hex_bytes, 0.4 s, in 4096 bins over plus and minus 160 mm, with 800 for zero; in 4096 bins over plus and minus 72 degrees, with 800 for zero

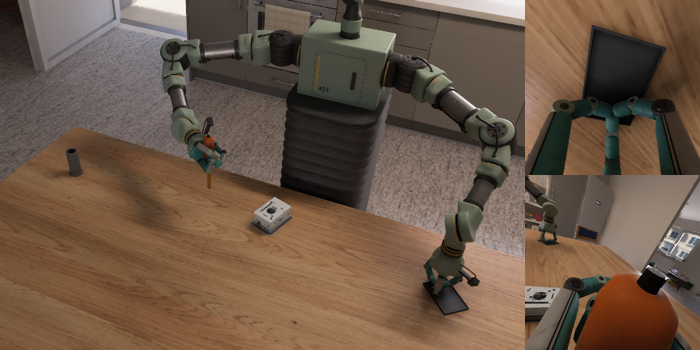R -94 940 1246, 50 -3 -87, -86 13 -50, 0, tips 0 0 136, -15 -16 80, 1 -1 86. L 549 1155 989, 0 100 0, -48 0 -88, 2, tips 0 9 130, 7 -5 131, -7 -4 130. Base. Camera 1158, 3 61 79, 100 -4 0

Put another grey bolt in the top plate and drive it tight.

800800800800800800FC48008008008198007F38197FF7F38017FA7AD800800800FFF8007F47F680D808804800800800800800800
